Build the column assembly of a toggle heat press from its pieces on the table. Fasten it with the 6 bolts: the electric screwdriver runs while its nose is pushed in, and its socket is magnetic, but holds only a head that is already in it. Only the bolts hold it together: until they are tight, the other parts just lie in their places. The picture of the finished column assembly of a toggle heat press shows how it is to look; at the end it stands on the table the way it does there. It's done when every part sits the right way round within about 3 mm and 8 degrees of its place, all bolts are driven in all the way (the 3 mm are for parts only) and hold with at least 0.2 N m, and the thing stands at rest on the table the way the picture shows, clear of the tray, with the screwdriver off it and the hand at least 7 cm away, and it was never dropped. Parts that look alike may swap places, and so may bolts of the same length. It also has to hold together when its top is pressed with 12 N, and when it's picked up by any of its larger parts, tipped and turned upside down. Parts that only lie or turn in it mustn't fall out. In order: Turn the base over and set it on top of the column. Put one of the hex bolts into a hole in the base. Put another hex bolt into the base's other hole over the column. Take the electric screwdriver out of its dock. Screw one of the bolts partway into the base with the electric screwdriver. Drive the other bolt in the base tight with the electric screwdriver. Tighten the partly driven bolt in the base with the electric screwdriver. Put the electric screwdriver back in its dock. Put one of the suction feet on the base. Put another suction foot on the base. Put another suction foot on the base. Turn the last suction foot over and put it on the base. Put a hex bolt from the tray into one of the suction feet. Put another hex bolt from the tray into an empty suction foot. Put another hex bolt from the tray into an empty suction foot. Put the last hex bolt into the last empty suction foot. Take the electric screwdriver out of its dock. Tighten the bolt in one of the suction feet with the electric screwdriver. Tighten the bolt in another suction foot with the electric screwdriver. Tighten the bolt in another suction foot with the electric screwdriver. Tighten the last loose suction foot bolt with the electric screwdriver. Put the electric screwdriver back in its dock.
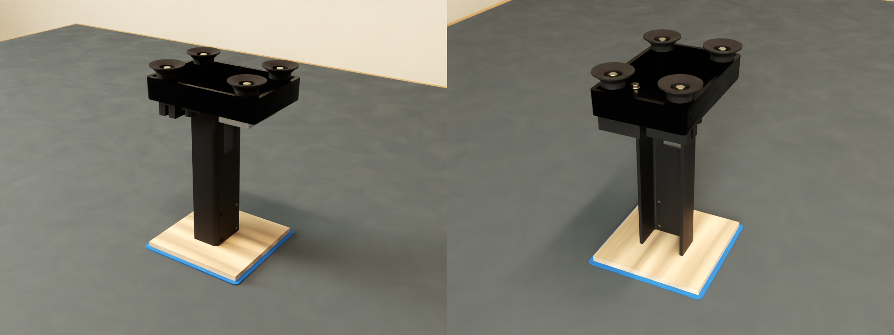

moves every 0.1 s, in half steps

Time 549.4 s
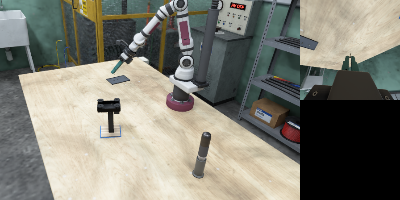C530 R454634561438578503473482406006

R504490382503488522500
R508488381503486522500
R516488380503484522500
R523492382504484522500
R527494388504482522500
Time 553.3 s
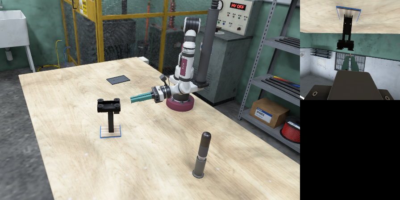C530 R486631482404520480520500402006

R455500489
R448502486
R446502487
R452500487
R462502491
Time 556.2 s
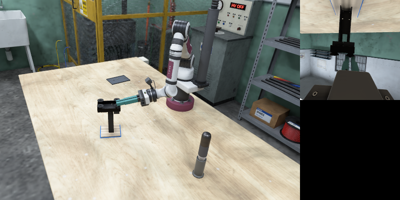C530 R471634478404520481519498402006

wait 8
R500500500500500500504
hold
hold
hold
hold
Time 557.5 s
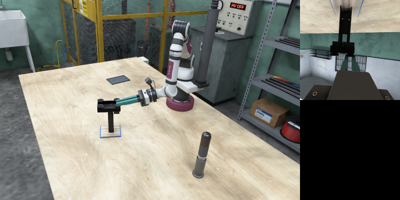C530 R471634478404520481519498402010

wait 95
R505488503
R512470505
R508472519500500494500
R496486535500500487504
R484500557499504482500
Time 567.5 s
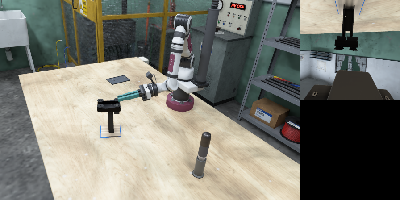C530 R472629482405525480520497402010

R476504578496506474500
R470506595493510469500
R466508602488516468500
R465508605486520469500
R465508605485522471500
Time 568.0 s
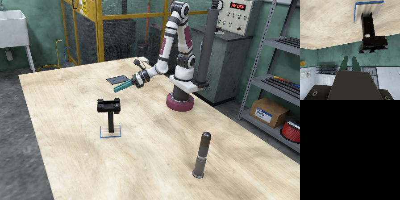C530 R464631506413547486507485401014

R464512603486524473500
R460518598486526473500
R456522590486526475500
R455528587488524474500
R454532585488524474500
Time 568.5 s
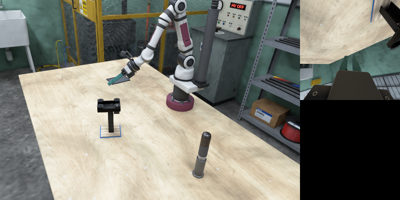C530 R455635528424564494485474405014

R455534587489524476500
R460536589489522476500
R463534593489522476500
R468536595489522476500
R473538598489520476500
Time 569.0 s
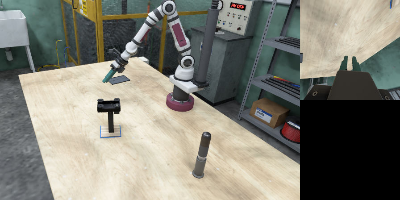C530 R444644554442581500458469415014

R479538603489518476500
R484538605491518476500
R489538608491520478500
R493536609491518478500
R499534609493516477500
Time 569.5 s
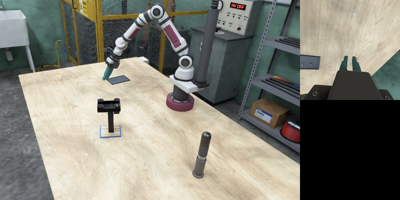C530 R440652578459591498441472425014

R504534611495516476500
R508534610496516478500
R513536611496516478500
R519536611497514478500
R523534612500514479500
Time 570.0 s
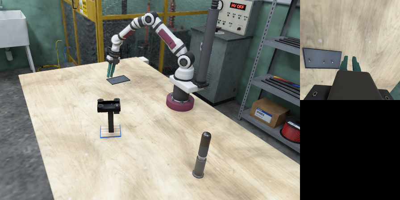C530 R442661606479598495426481435014

R528532608500512479500
R531530603502512480500
R528528586504510484500
R521526563505508488500
R511528536504504493500
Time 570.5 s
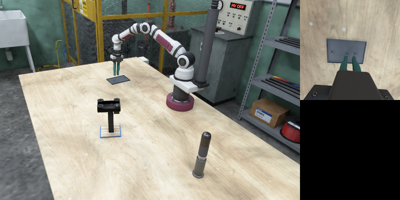C530 R450668632495600496418494443014

R503534516
R499528504
hold
hold
hold
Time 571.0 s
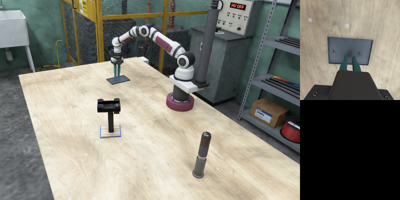C530 R451674635498600498417497444014

R500500500
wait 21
R500500500500500500496
R500506500501500498500
R498512501505498494500
R498514501503498495500
R500514500
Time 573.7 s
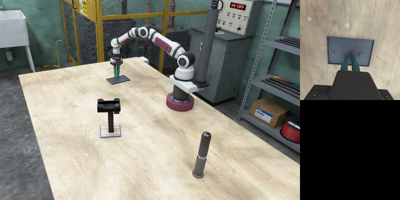C530 R451676635500600499418500443010

R500512500
R501508502
hold
hold
R500502500500500500497
hold
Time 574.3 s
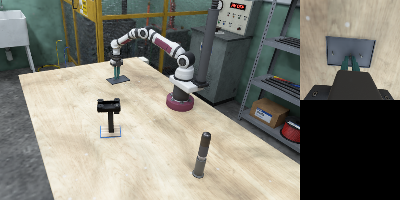C530 R451677635500600499418500443010

hold
hold
hold
hold
R500502500500500500497
hold
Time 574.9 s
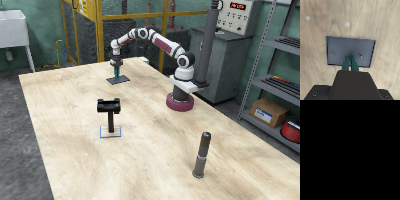C530 R451677635500600499418500443006

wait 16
R500498500
R499480498
R497466490498496501500
R489470476494488500500
R481480458490478501500
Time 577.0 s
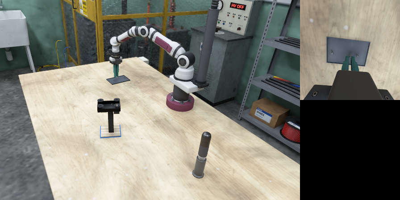C530 R449672632500600496421498438006

R472478435482466503500
R468474416477456507500
R467472405473450508500
R469472398472446511500
R473470395469444514500
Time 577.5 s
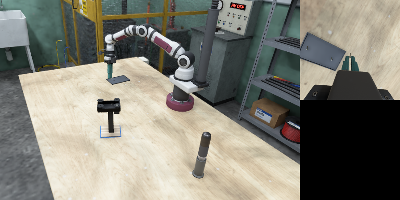C530 R441665609499597476455478414006

R477470394469444514500
R481470395467444516500
R487470395466444519500
R491468394466442521500
R494466395465444523500
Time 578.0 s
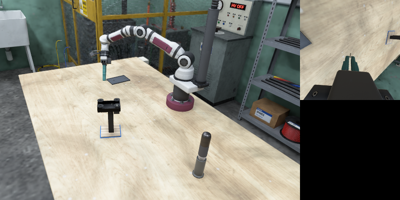C530 R438656581503587451507450413006

R500466396463444524500
R504466396464444526500
R509464399462444528500
R514464402461446529500
R519464402459446529500
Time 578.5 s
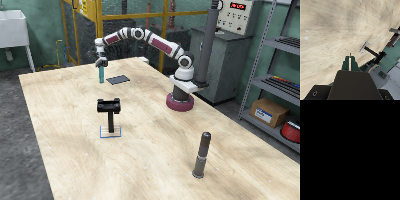C530 R440647555514569429558436449006

R521464404459448531500
R526464405458450534500
R530464405456450534500
R533464409453452533500
R536466412452454535500
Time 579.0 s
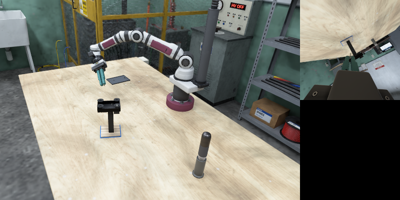C530 R447638531531547417587451505006

R539466415450456536500
R542466418450460536500
R542466425452464533500
R541468433455468530500
R534476448463474524500
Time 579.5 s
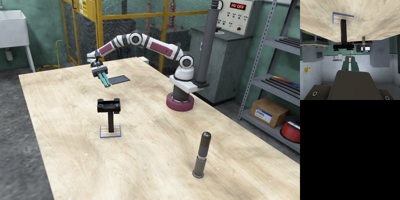C530 R457629511548524416588490547006

R528486460474482516500
R522500468484492509500
R518510476
R511508486498498501500
hold
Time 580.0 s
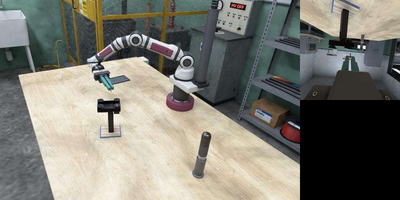C530 R462629505552519417585500553006

R500500500500500500500
hold
hold
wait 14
R504500493
R509500483
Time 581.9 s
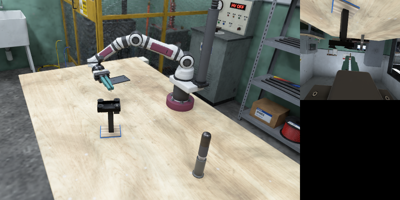C530 R462629504552519417585500553006

R518502470
R527502458
R531502451
R529504452
R524506461
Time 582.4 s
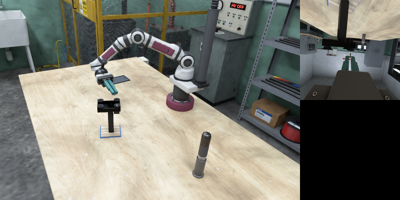C530 R468630494552519417585500553006

R517508472
R508510485
R503512495
R500510500
hold
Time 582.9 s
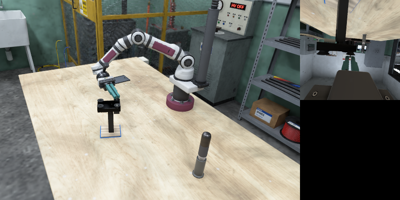C530 R471633490552519417585500553006

hold
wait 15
R500500500502500499500
R500502500506500500500
R500504500
R500504500
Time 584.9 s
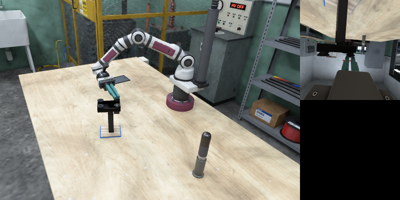C530 R471633490552521417585499553006

hold
hold
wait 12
R500502500496500499500
R500502500493500498500
R500502500
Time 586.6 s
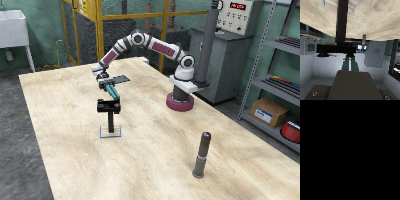C530 R471634490552519417585500553006

hold
hold
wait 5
R500500500498500501505
hold
R500500500500500500500
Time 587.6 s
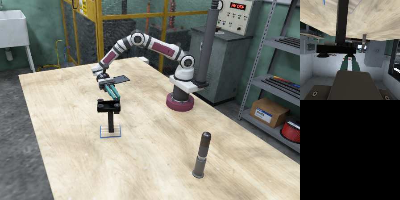C530 R471634490552518416585500553011

hold
hold
hold
hold
hold
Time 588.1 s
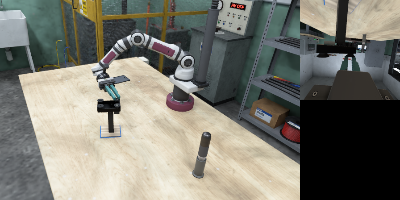C530 R471634490552518416585500553011

hold
hold
hold
hold
hold
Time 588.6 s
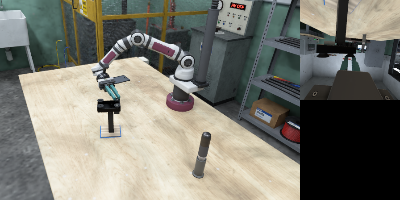C530 R471634490552518416585500553011

hold
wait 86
R497488503
R493472511
R485474519506502498500
R476492526513506496503
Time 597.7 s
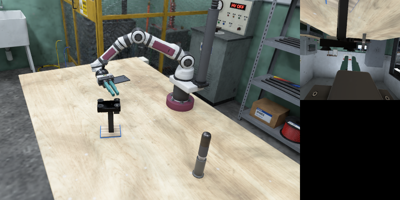C530 R469630492552519416585499552011

R466512539522512491500
R452524554532518488500
R443530567540522486500
R440532577541526483500
R441534582543532483500
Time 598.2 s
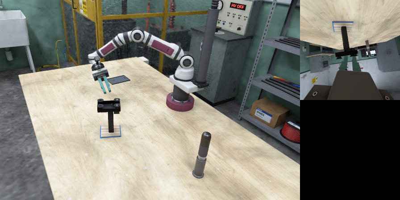C530 R455636509540540417591473531014

R444534586543534483500
R448534591543536483500
R452534596543538483500
R455532599540540482500
R457532601540540482500
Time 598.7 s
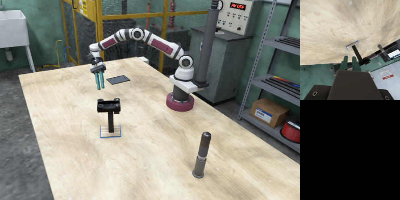C530 R443644531524562425589455491014

R463532605538542482500
R468532610539544484500
R475534610537546485500
R479534611535548483500
R482532614535548483500
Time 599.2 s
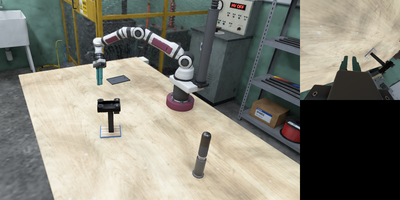C530 R435653562508582444564452440014

R487530615535548485500
R493530615533548486500
R500530617531548486500
R504530618532550488500
R509528619532550488500
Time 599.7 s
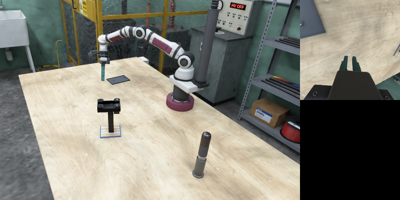C530 R435661593500594467524468408014

R515528621530550489500
R521528619529550491500
R526526613527548494500
R530524606527544494500
R531522589523536493500
